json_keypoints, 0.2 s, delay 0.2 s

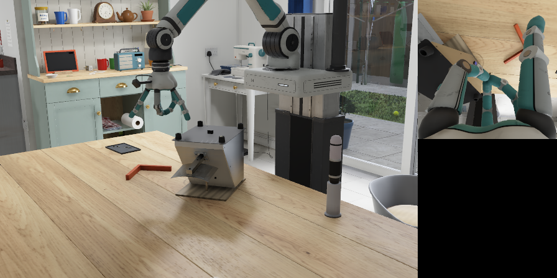R 614 29 242, 0 -1 -100, -74 -67 1, 1, tips 0 -8 133, 99 -32 141, 5 6 132, -6 8 133, -96 -31 142. Base. Camera 1396 1487 571, -54 -81 -24, -83 56 -2
{"arm": {"points": [613.4, 30.5, 361.9, 621.4, 36.2, 241.8, 606.0, 22.1, 241.9], "thumb": [0.0, -7.6, 132.5], "index": [98.5, -32.4, 140.8], "middle": [5.5, 5.7, 132.3], "ring": [-6.1, 7.7, 132.9], "little": [-95.7, -31.5, 141.8]}, "base": [0.0, 0.0, 0.000]}

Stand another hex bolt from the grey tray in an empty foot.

{"arm": {"points": [618.9, 121.0, 364.2, 627.1, 127.2, 244.2, 610.8, 114.8, 244.2], "thumb": [0.0, -3.8, 129.5], "index": [103.0, -33.8, 137.3], "middle": [4.5, 5.7, 132.3], "ring": [-4.8, 4.9, 130.9], "little": [-95.3, -31.5, 142.0]}, "base": [0.0, 0.1, 0.000]}
